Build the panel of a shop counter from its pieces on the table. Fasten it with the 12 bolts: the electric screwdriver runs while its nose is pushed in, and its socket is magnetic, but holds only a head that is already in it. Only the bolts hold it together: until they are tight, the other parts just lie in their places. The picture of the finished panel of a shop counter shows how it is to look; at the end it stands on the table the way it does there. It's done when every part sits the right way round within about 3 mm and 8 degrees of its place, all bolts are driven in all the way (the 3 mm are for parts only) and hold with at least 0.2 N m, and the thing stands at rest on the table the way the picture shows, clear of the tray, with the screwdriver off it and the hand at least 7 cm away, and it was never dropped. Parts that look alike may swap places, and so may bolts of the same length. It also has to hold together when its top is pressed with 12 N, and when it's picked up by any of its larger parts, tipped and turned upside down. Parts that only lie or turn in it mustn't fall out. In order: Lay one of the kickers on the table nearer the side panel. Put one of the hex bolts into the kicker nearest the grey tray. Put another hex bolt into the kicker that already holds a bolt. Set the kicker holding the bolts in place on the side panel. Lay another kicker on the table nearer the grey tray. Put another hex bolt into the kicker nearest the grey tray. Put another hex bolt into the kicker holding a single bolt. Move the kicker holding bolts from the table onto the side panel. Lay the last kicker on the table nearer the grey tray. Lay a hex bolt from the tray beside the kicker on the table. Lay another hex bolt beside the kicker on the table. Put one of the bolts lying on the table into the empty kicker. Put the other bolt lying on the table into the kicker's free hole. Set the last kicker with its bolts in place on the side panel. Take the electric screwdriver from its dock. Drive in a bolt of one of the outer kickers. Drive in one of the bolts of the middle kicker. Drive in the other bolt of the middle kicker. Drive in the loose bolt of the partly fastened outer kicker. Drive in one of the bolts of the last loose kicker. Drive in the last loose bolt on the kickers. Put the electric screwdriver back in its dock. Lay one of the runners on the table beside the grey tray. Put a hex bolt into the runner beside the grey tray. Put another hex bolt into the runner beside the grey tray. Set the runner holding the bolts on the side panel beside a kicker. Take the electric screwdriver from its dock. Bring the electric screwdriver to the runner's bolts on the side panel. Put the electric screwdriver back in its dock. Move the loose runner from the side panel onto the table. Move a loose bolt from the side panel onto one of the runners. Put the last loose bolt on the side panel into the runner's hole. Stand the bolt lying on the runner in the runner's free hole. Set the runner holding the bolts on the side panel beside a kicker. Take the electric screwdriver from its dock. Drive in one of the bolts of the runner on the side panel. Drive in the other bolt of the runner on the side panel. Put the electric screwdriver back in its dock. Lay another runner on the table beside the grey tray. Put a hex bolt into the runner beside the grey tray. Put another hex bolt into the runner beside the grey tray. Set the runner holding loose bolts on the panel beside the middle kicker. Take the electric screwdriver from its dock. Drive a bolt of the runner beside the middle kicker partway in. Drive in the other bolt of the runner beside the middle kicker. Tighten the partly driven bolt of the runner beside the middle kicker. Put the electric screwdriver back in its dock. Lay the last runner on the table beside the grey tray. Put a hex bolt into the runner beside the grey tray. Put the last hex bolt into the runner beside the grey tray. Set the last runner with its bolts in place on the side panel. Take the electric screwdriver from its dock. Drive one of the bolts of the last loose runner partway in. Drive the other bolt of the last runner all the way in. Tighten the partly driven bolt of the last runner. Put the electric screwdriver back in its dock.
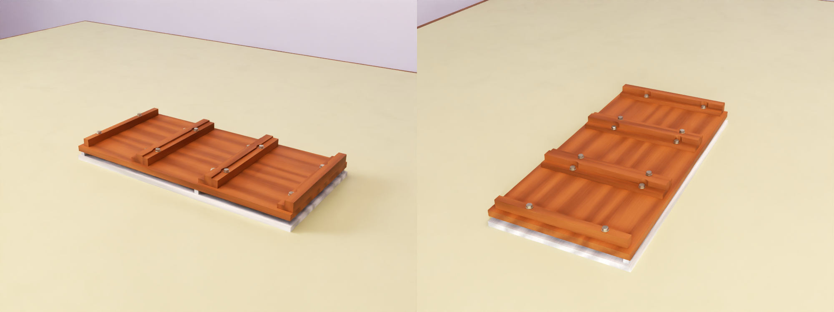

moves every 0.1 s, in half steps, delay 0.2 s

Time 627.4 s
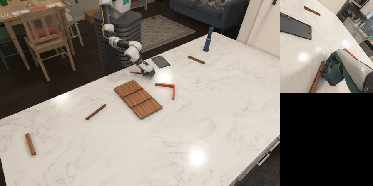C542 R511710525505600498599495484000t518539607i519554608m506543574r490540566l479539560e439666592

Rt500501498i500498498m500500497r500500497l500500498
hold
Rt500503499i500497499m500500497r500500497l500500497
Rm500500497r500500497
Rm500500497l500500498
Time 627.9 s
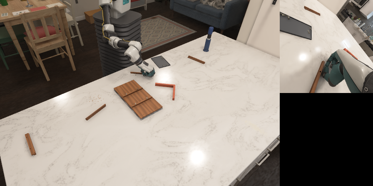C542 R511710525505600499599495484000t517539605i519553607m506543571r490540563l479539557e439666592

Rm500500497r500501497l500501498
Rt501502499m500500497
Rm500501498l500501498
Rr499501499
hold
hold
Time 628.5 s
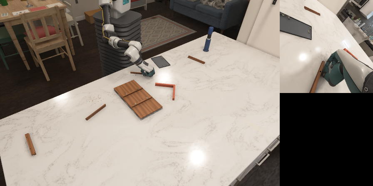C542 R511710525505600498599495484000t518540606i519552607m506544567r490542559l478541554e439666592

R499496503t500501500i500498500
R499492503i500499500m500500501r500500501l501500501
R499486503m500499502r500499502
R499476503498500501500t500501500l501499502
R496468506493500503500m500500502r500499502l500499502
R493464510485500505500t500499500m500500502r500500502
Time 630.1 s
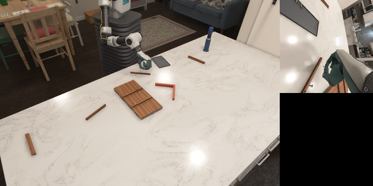C542 R504698529488589456599506485000t518539606i519552608m507543571r490541564l479539558e430676603

hold
hold
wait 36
R502498504496500502500
R502500504492500502500
R503504505486498502500
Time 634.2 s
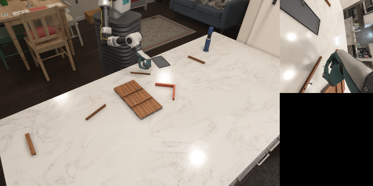C542 R503698529487588454599507484000t518539606i519552608m507543571r490541564l479539558e431676604

R503506505478498504500
R505508506469498504500
R505510506462498504500
R505512506459498506500
R505514506460498508500
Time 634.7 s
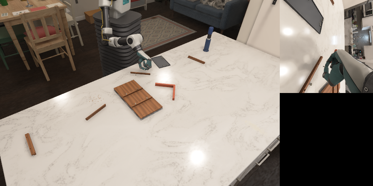C542 R504699529485578439599506484000t518539606i519552608m507543571r490541564l479539558e432681612

R504514505461498507500
R504512505465498505500
R504508503473498504500
R502504504482498504500
R502500504
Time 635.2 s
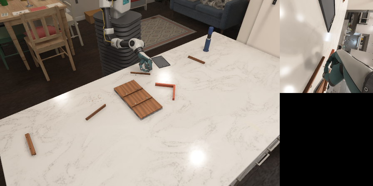C542 R506702529483555418599506484000t518539606i519552608m507543571r490541564l479539558e434686624

R502498504496500500500
hold
hold
hold
hold
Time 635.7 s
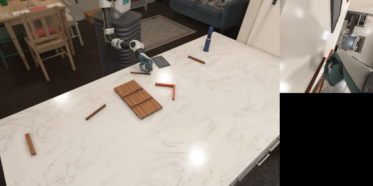C542 R506703529483549415599506484000t518539606i519552608m507543571r490541564l479539558e434687626

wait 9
R499496503
hold
hold
hold
hold
R499500503
R497500504
R498500505
R498498505
R500500504
R501498502
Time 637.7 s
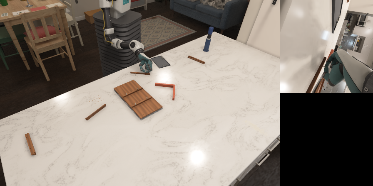C542 R506703529483549415599506484000t518539606i519552608m507543571r490541564l479539558e433687626

R501498497
hold
R499496498
hold
R500496504
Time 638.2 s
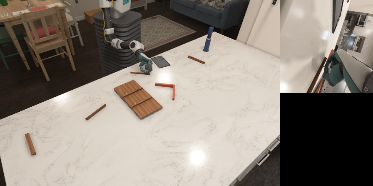C542 R506704528483549415599506484000t517539606i519552608m507543571r490541564l479539558e433687626

R500498504
R500500504
R499500503
hold
R499498503
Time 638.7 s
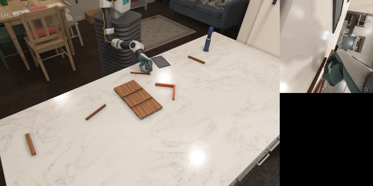C542 R506704529483549415599506484000t517539606i519552608m507543571r490541564l479539558e433687626

hold
hold
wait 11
Ri500499500
Rt500499500i500501500
Rt500496500i500504500
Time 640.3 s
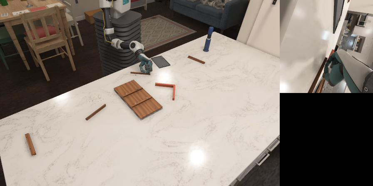C542 R506704529483549415599506484000t517539606i519552608m507543571r490541564l479539558e433687626

Rt500495500i499505500
Rt500497500i499506500m500500501r500500501l500500501
Rm500500502
Ri500502500r500500502
Rl500500501
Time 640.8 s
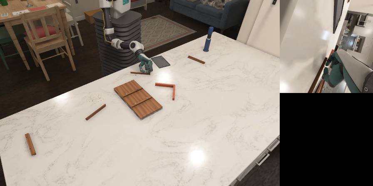C542 R506704529483549415599506484001t517535606i518558608m507543572r490541564l479539558e433687626

R500494504m500500501
R499490507
R501486511
R499480512502500499500
R498472510504500498500
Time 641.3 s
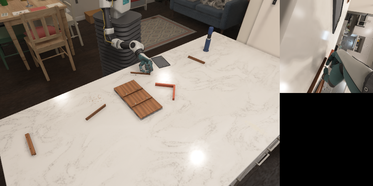C542 R506703529483549415599506484001t517535606i518559608m507543574r490541566l479539559e433687626

R494468507508498498500i500499500
R489470501517498499500
R484478494523498498500
R482486489531496496500
R478494486535496495500
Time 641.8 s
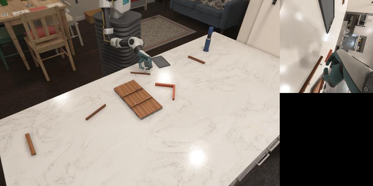C542 R504698530485558420599506486001t517535606i518559608m507543574r490541566l479539559e431685622

R477496484538496496500
R477498484540496495500
R476498482540494495500
R476500482540496495500
R476502482540496495500
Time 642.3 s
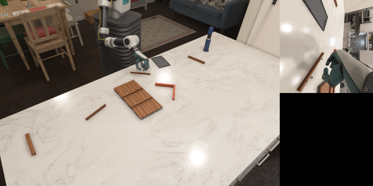C542 R499699527490580442599506492001t517535606i518559608m507543574r490541566l479539559e422676605

R477500484540496495500
R476500487537494494500
R477498484537496494500
R475500483540496495500
R476500482540496495500
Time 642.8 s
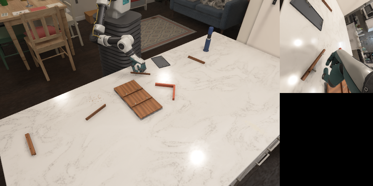C542 R493701523495595470600504497001t517535606i518559608m507543574r490541566l479539559e416664592

R478500486535496495500
R483498488529496495500
R488498492521498497500
R492498497513498499500
R496498502506500499500
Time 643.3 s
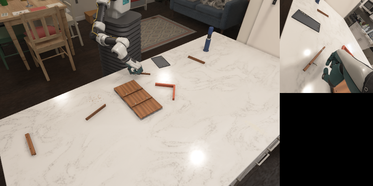C542 R489702520499600497600501501001t517535606i518559608m507543574r490541566l479539559e421657585

R496496502502500499500
R499496503
hold
hold
hold
hold
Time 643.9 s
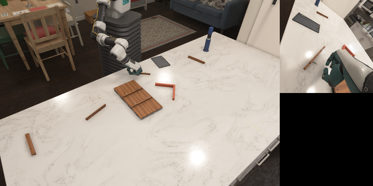C542 R488702520500600500600500501001t517535606i518559608m507543574r490541566l479539559e421657584

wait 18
R500496504
R501500511499502498500
R501506522498506496500
R500512533500512496500
R500516538499514494500
R501520535499512494500
R501520526500508496500
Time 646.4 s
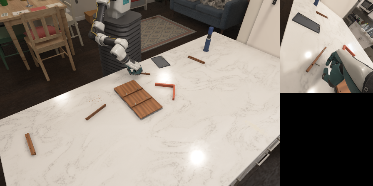C542 R488705524502600500600498496001t517535606i518559608m507543574r490541566l479539559e414658587

R500516515
R501512506499502498500
R500506504
hold
hold
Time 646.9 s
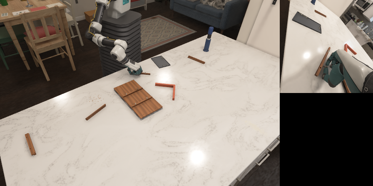C542 R489709528505600499599495491001t517535606i518559608m507543574r490541566l479539559e411660589

hold
Rt500504500i500495500
hold
Ri501495500
Rt500502500i501496499
Rt500503500
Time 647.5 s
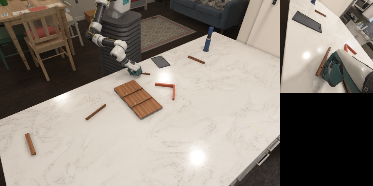C542 R489710528505600499599495491000t517539606i519554608m507543574r490541566l479539559e411660589

Rt500499500i500499500
Rt500501498i500498498m500500499r500500499l500500499
Ri500497498m500500497r500500497l500500497
Rt501503498
Rm500500497r500500497
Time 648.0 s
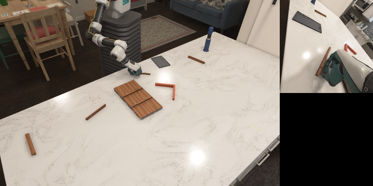C542 R489710528505600499599495491000t517539606i519552608m507543574r490541565l479539559e411660589

Rm500500497r500500497l501501498
Rm500500497l501501498
Rm500500497r500501497l500501498
hold
Rm500501498l500500499
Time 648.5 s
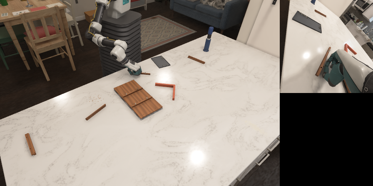C542 R489710528505600499599495491000t518539605i519552608m507543568r490541560l479541554e411660589

Rt500502500i501497499
hold
hold
R499498503
Ri500497498
hold
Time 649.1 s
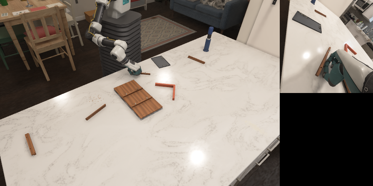C542 R489710528505600499599495491000t518539606i520552608m507544566r490542559l479540554e411660589

R500496504i500498499m500500501
R500492504t500501500r500500501l500500501
R502484504i500499499m500499502r500500502
R505474502496500502500m500499503l500499502
R510464502491502504500r500499502
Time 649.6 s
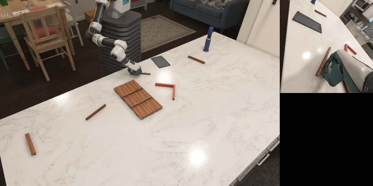C542 R489709529505600499599495491000t517539606i519552608m507544567r490541560l478540554e410660589

R514460502484502508500t500500499m499500502r500499502l501499502
R524462504475502512500
R531468505468502513500m500500502r500500501
R536476510464504512500r500500501l500500501
R536482512462504513500t500500501
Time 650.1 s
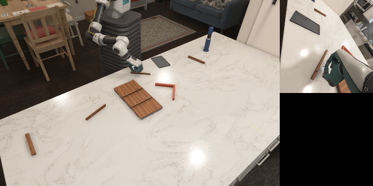C542 R492702528499599486600500490000t517539606i519552608m506543570r490540563l479539557e413663591

R535488513464506512500
R530490512467506511500
R522494510476504509500
R514494507483502506500t500501499
R507494506
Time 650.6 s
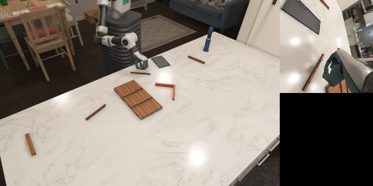C542 R500698529488590457599506485000t517538607i519552608m507543571r490540564l479539558e425675602

hold
hold
hold
hold
hold
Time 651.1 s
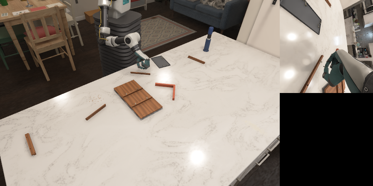C542 R501698530487588454599507484000t517538606i519552608m507543571r490540564l479539558e427676603

hold
hold
hold
hold
hold
Rr500500501
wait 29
R496496502498500501500
R495498503494500501500
R487500506487500501500
R479506507479498503500
R469510510471498505500
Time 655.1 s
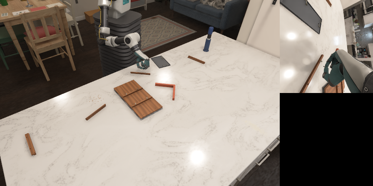C542 R500698530486586451598507484000t517538606i519552608m507543571r490540564l479539558e426677605

R466510512463498506500
R464510512461498507500
R462512513460498508500
R464512512461498507500
R468512513465498505500
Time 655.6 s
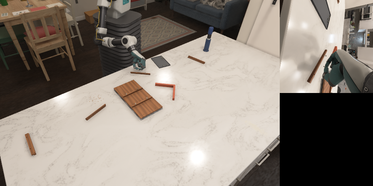C542 R492701531484568428598507484000t517538606i519552608m507543571r490540564l479539558e415681615

R476510509471498505500
R481508507478498504500
R489502505487498501500
hold
hold
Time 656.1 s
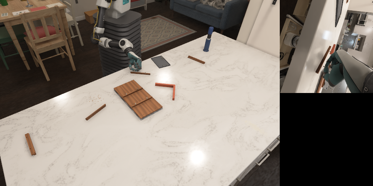C542 R486703532483550415599506484000t517539606i519552607m507543571r490540564l479539558e408683624

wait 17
R498498501
R498500501498500501500
R497502504
R500502504
R499500503
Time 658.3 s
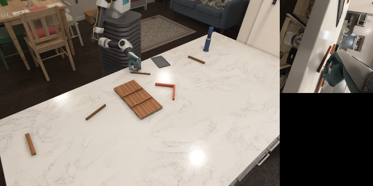C542 R485703532483549415599506484000t517539606i519552607m507543571r490540564l479539558e408683624

hold
R499498498
R500498496
R502498495
hold
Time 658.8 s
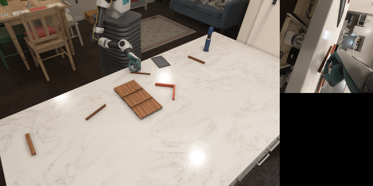C542 R485704532483549415599506484000t517539606i519552607m507543571r490540564l479539558e408683624

R502498504
R499498507
R499498507
hold
R501498502
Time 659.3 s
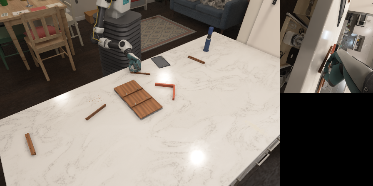C542 R485704532483549415599506484000t517539606i519552607m507543571r490540564l479539558e408683624

R501500502
hold
hold
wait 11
Rt500499500i500502500m499500501l500500501
Rt500497500i499505500m499500502r500500501l500500502
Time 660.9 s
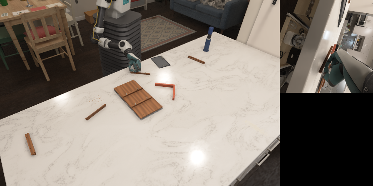C542 R485705532483549415599506484000t517539606i519552607m507543571r490540564l479539558e408683624

Rt500496500i499507500m500500502r500500502
Rm500500502
hold
hold
R500494504
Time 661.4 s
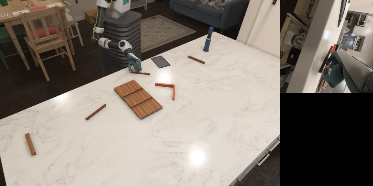C542 R485705532483549415599506484001t517535606i518559607m506543574r490540566l479539560e408683624

R501490506
R502482508
R501474511t500492501i499508500
R500468513503504496500
R500470513504510494500t500494501
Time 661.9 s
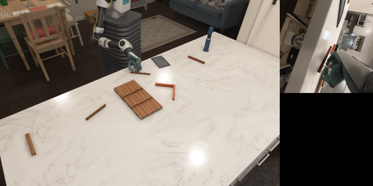C542 R485702533483549415599506484004t517533606i518561607m506543574r490540566l479539560e407683624

R501476511508518488500t500498500
R501482506510524484500
R500490504511528482500
R500496504513530481500
R500498504514532478500
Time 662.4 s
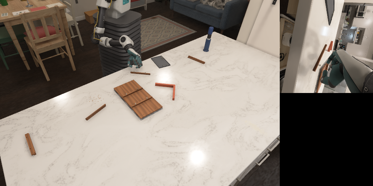C542 R485698535476557421595498470013t517527607i517567607m506543574r490540566l479539560e411684625

R500496504514532478500
R500496504512532479500
R500498504512532479500
R500498504514534478500
R499498503514534478500
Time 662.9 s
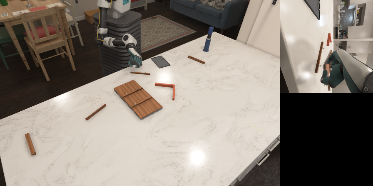C542 R484699536469571436582486445013t517527607i517567607m506543574r490540566l479539560e418686626

R497496504515532480500
R497498504515532480500
R497496504514532478500
R496496502512532479500
R495496504513532481500
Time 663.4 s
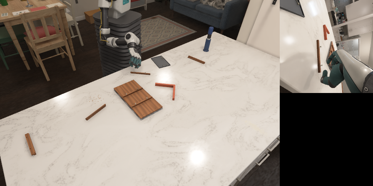C542 R484699538469585457557481420013t517527607i517567607m506543574r490540566l479539560e424686624

R495498504515532480500
R495500504514532478500
R497498504512532479500
R495498504512532479500
R495498504514532478500
